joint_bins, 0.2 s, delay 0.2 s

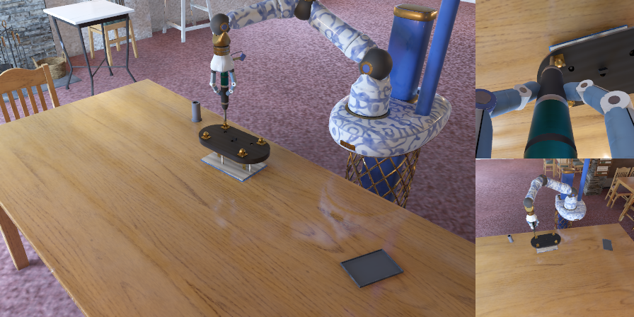R joints 93 63 74 81 -60 82 -68, 364 -439 254, -2 2 -100, 66 75 0, 21, tips 0 -25 145, 16 8 145, -11 5 146. Torso joints 596. Base. Camera 1393 694 933, -59 -60 -54, -72 70 0

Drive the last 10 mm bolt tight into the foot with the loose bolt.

128 129 127 128 128 127 128 10 128 128 128 128 128 128 128 128 128 128 128 128 128
